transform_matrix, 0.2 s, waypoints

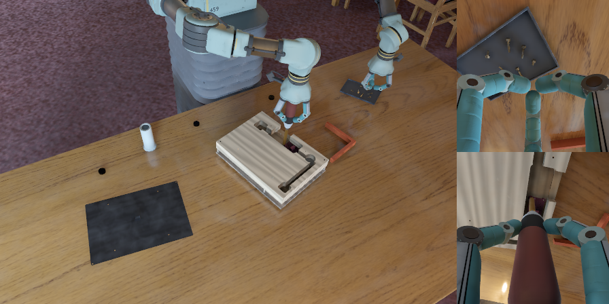R 574 0 192, -1 1 -100, 8 100 1, 26, tips 0 -23 145, 20 11 146, -16 8 144. L 479 471 58, 0 0 -100, 87 49 0, 8, tips 0 12 132, 10 -6 132, -10 -6 132. Base. Camera 1208 -554 1002, -56 30 -77, 45 89 1
right matrix: -0.997 0.077 -0.010 0.574 0.077 0.997 0.007 0.000 0.011 0.007 -1.000 0.192; gripper: 0.026; thumb: 0.000 -0.023 0.145; index: 0.020 0.011 0.146; middle: -0.016 0.008 0.144
left matrix: -0.491 0.871 -0.003 0.479 0.871 0.491 -0.004 0.471 -0.002 -0.004 -1.000 0.058; gripper: 0.008; thumb: 0.000 0.012 0.132; index: 0.010 -0.006 0.132; middle: -0.010 -0.006 0.132
base: 0.000 0.000 0.000

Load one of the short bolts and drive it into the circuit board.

right matrix: -0.997 0.077 -0.010 0.573 0.077 0.997 0.007 -0.001 0.010 0.006 -1.000 0.187; gripper: 0.011; thumb: 0.001 0.004 0.130; index: -0.010 -0.012 0.122; middle: 0.004 -0.004 0.130
left matrix: -0.491 0.871 -0.002 0.479 0.871 0.491 -0.003 0.471 -0.002 -0.004 -1.000 0.058; thumb: 0.000 0.011 0.132; middle: -0.010 -0.006 0.133
